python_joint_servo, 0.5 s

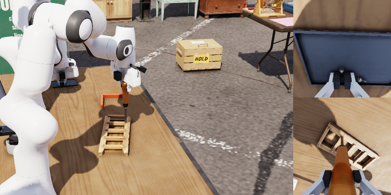R joints 30 17 16 115 -6 49 31, 486 62 218, 1 0 -100, 31 -95 0, 34. L joints -68 18 0 162 -44 0 -110, 239 638 16, 0 0 -100, 100 7 0, 7. Camera 111 -1511 940, 26 86 -43, 96 -28 2
right.servo_j([0.516, 0.292, 0.278, 2.005, -0.112, 0.852, 0.539])
right.gripper.move(0.034)
left.servo_j([-1.192, 0.321, 0.009, 2.823, -0.759, 0.003, -1.926])
left.gripper.move(0.007)

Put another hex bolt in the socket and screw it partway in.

right.servo_j([0.516, 0.295, 0.277, 2.019, -0.116, 0.825, 0.541])
right.gripper.move(0.000)
left.servo_j([-1.282, 0.273, 0.103, 2.843, -0.716, 0.041, -1.969])
left.gripper.move(0.000)
